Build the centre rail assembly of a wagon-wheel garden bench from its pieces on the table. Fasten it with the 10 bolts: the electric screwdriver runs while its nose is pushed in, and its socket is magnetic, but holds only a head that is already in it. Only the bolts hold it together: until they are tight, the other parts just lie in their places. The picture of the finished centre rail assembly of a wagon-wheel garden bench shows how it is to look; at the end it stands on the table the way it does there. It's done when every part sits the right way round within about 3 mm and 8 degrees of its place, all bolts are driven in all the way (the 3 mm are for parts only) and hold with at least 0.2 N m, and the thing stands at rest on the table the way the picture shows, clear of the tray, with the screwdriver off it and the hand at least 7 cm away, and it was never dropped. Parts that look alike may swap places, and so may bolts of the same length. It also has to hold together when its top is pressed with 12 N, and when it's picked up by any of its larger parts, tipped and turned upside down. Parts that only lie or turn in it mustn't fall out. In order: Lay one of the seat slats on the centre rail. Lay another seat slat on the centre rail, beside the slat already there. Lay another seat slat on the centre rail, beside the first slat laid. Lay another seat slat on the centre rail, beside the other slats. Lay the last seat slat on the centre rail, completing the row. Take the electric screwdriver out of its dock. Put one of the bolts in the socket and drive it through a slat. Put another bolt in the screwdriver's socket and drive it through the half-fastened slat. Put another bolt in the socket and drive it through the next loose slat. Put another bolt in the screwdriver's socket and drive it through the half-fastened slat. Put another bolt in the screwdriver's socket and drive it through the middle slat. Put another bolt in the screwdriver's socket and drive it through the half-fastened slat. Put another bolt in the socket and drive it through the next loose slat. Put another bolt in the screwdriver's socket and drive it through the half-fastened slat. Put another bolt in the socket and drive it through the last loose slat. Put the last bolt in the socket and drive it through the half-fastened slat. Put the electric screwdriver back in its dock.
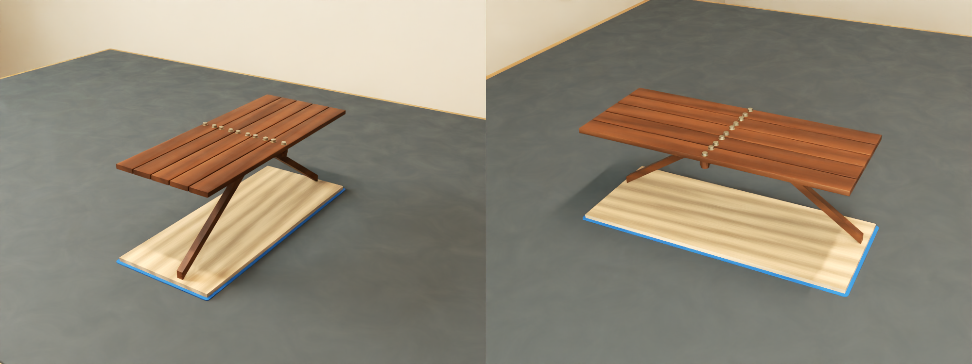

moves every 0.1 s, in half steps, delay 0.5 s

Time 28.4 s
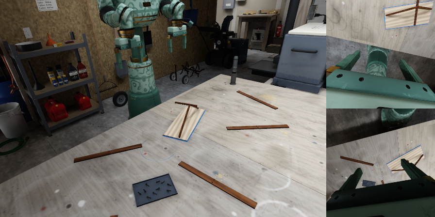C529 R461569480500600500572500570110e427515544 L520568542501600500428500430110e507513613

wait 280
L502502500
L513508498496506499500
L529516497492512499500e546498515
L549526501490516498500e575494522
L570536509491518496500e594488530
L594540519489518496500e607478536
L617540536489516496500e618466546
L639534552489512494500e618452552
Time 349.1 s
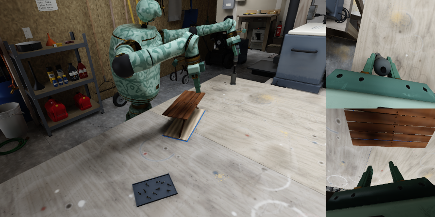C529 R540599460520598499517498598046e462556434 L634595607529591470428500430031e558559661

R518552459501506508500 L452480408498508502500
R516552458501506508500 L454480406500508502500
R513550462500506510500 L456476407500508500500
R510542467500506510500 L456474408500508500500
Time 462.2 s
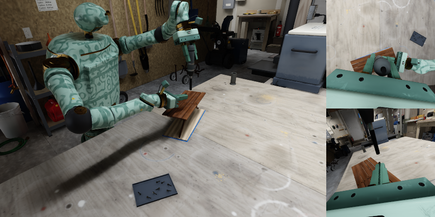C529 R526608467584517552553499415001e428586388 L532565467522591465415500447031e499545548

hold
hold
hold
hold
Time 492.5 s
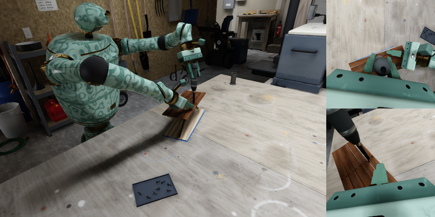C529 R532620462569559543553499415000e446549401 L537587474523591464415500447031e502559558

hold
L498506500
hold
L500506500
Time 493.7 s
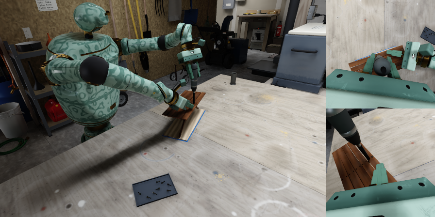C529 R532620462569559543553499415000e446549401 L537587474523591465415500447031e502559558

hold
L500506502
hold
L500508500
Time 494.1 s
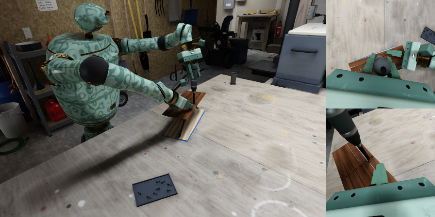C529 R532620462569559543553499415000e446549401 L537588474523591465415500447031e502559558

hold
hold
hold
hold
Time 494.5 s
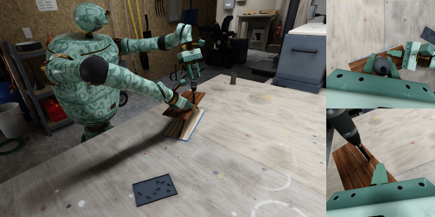C529 R532620462569559543553499415000e446549401 L537588474523591465415500447031e502559558

hold
hold
hold
hold
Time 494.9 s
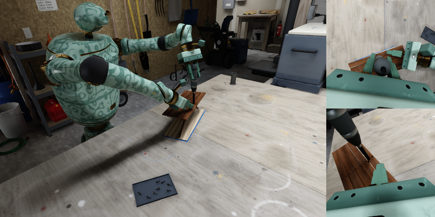C529 R532620462569559543553499415000e446549401 L537588474523591465416500447031e502560558

L500508500
hold
hold
hold
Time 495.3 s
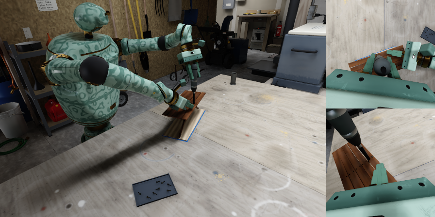C529 R532620462569559543553499415000e446549401 L537588474523591465416500447031e502560558

hold
hold
hold
hold
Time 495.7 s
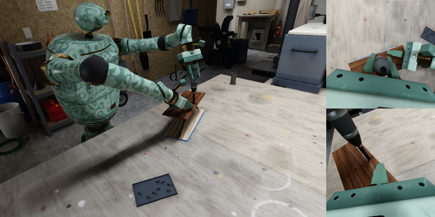C529 R532620462569559543553499415000e446549401 L537588474523591465416500446031e502560558

hold
L498508502
hold
hold
L500506500502500502500
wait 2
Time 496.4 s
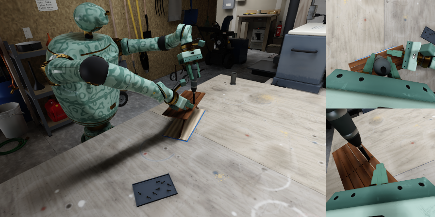C529 R532620462569559543553499415000e446549401 L537588474523591465416500447031e502560558

hold
hold
hold
hold
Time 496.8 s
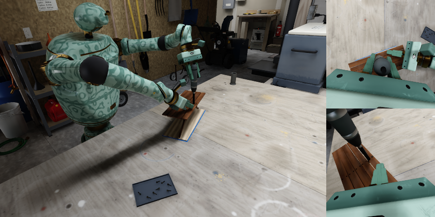C529 R532620462569559543553499415000e446549401 L537588474523591465416500446031e502560558

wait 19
R500502500
R500506500
R500508500
R500508500
R500508500
R500508500
R500500500 L500498500500500500500
hold
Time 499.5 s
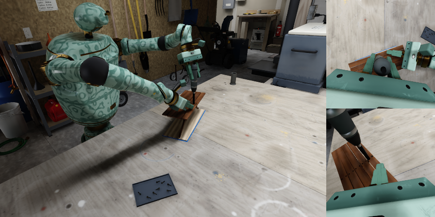C529 R532621462569559543553499415000e446550401 L537588474523591465416500446031e502560558

hold
hold
hold
hold
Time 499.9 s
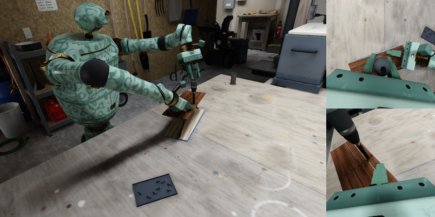C529 R532622462569558543553499415000e446551400 L537588474523591465416501446031e502560558

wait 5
L500498500
L500492500
L500486500
L500478500
L500464500
L500462500
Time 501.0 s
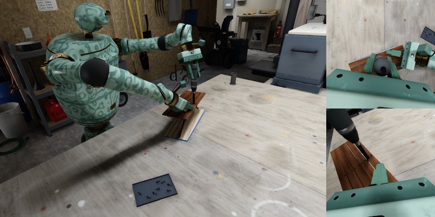C529 R532622462569559543553499415000e446551400 L537588474523591465416500446031e502559558

L500472500
hold
hold
hold
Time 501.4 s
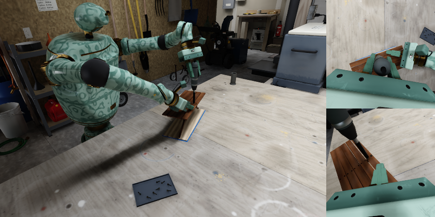C529 R532622461569559543553499415000e446551400 L537585474523591465416500446031e502558557

hold
hold
hold
hold
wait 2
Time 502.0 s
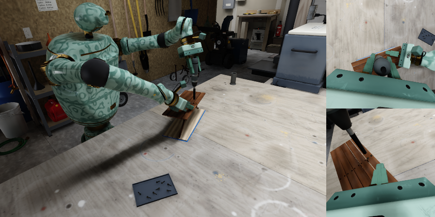C529 R532622461569559543553499415000e446551400 L538581473523591465416500446031e501555556

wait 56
R498498500500500500514 L498496502
R494484499500500500506 L498492502
R489468494502504500508 L496484501
R483454483509514504500 L490476498
R478454467517526507500 L487472494
R478466453529540509500 L484468487
R482482444536552513500 L483462485
R483490440538556513500 L481456482
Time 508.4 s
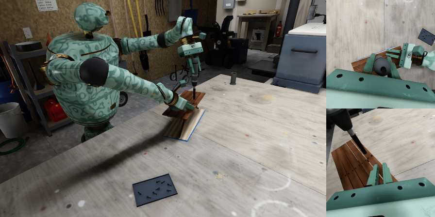C529 R531620461569559543553499415003e445550400 L538580474523591465416500446031e501555557

R480492441538556513500 L481456484
R478496441540558513500 L482462487500500500500
R478500441540558513500 L486470489
R478502441541556512500 L489480492
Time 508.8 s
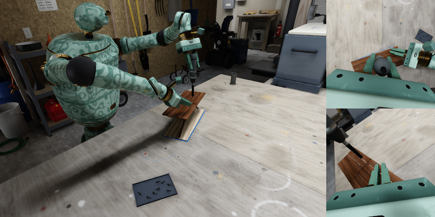C529 R527613453575556535532516407006e438547393 L535574472523591465416500446031e501551555

R478500441539556511500 L495484495500500500500
R478502443539556511500
R480504443539556511500
R478506443540558513500 L498498502
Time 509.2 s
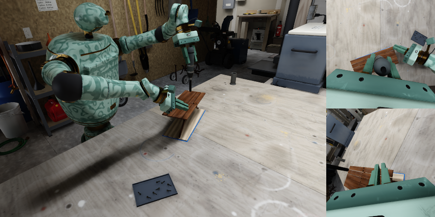C529 R523611441580556519489545411006e430555385 L532566468523591465416500446031e499545551

R478508441538558513500
R476512445539558511500
R475516447539558511500e487498494
R471518446537558511500
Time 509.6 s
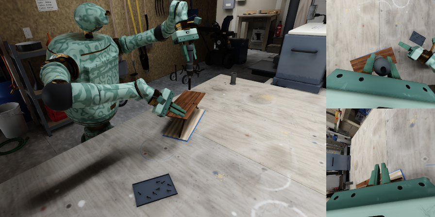C529 R518612428580560502453565441006e423560380 L531564467522591465416500446031e498543549

R472518444535558510504
R471520446535560510500
R471522446536560513503
R471524446534560512500
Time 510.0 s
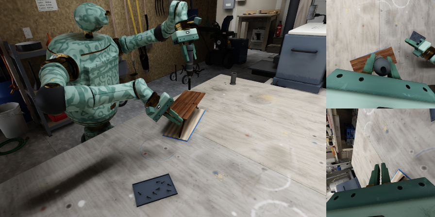C529 R513614416572568489431571487006e419562378 L531564467522591465416500446031e498543549

R471526446532560512500
R469530446532560512500
R469532446532562512500e496496499
R471534446530562514500
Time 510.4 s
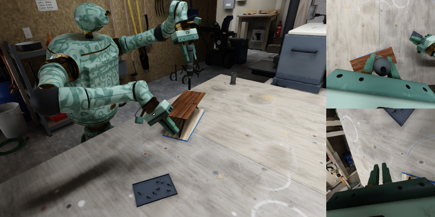C529 R508619405559578479431563536013e416562377 L531564467522591465416500446031e498543549

R473536446528562513504
R473542446528562515500
R471542446528562515497
R465542445525562517500
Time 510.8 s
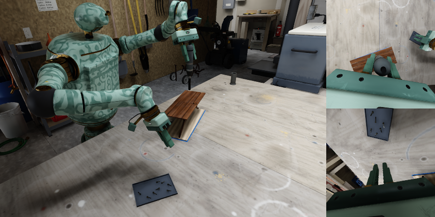C529 R502625393542588478452543577013e413563376 L531564467522591465416500446031e498543549

R463540446523562517500
R469540448521562516500
R476536451520556514500
R485528463516542511500
